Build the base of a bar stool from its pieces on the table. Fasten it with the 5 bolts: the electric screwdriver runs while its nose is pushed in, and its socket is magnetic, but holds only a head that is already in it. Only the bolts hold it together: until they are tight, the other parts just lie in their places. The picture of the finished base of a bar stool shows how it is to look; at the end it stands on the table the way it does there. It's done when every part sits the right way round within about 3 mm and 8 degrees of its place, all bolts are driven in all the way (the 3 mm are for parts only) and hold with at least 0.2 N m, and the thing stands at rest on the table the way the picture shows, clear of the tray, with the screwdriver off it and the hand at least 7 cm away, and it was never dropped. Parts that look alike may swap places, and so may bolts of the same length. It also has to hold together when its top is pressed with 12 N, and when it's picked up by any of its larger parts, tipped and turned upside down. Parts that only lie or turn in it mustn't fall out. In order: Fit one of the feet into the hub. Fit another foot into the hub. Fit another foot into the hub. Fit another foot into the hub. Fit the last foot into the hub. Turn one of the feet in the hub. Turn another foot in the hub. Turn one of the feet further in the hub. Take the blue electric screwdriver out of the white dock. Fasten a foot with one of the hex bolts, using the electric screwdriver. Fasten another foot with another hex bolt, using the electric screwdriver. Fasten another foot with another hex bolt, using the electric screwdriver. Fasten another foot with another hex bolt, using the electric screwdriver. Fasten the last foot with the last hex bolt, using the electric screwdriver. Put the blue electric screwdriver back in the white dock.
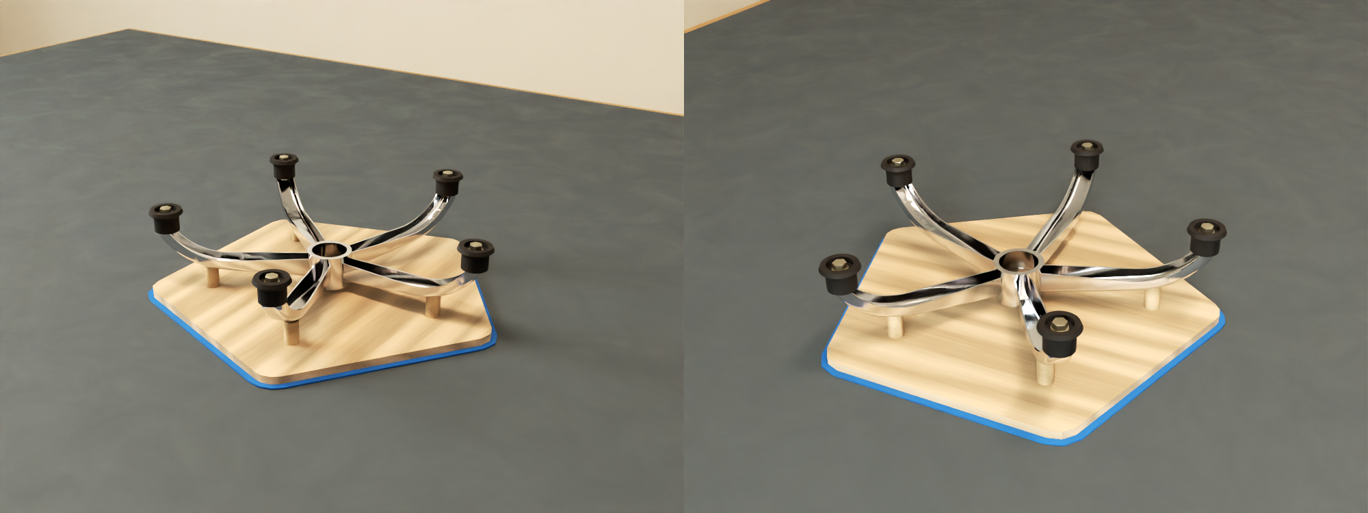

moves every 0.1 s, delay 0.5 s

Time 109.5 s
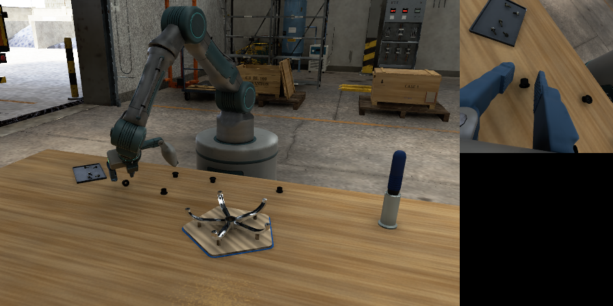C520 R421617525477570567590489542040e468501536

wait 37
R501499501500500500491
R501500501
R501501501
R500504501
R499508502
R499510502
R500510502
R500508501
R500504501
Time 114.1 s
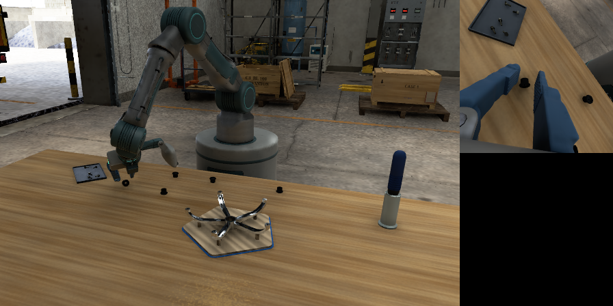C520 R421618525477570568590489542031e468501536

hold
R501499501
hold
hold
hold
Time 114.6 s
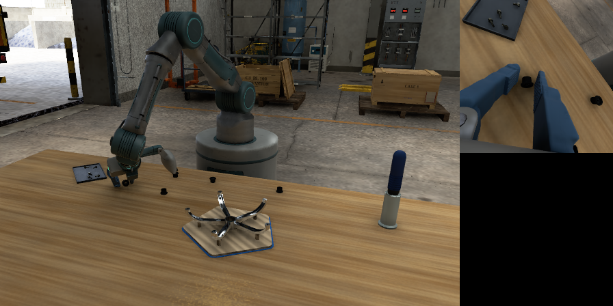C520 R420623526477570568590489542031e467505534

R501499500500500500469
hold
hold
hold
hold
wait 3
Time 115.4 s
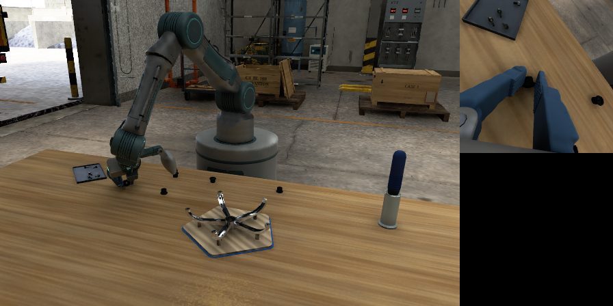C520 R420624526477570568590489542020e466505534

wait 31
R501498501
R502495500
R504490499499500500500
R509485496498500499500
R516482492497500498500
R526484487496501497500
R535487482495501495500
R542489478493501494500
